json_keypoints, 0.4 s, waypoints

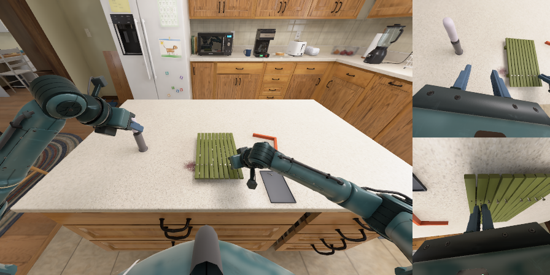R 510 -128 66, 57 15 -81, -27 96 -2, 6. L 491 246 262, 64 -11 -76, -17 -98 0, 45. Base. Head 0 39. Camera 115 0 523, 78 0 -63, 0 -100 0
{"right": {"points": [441.8, -145.5, 163.3, 514.0, -140.7, 66.7, 506.9, -115.5, 66.2]}, "left": {"points": [414.5, 259.2, 353.4, 485.1, 214.2, 261.6, 496.4, 278.2, 261.9]}, "base": [0.0, 0.0, 0.000], "head": [0.001, 0.679]}

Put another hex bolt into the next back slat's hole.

{"right": {"points": [441.8, -145.4, 157.1, 513.9, -139.8, 60.5, 507.2, -116.1, 60.0]}, "left": {"points": [414.2, 259.1, 353.7, 484.9, 214.0, 261.8, 496.2, 278.1, 262.1]}, "base": [0.0, 0.1, 0.000], "head": [-0.001, 0.679]}
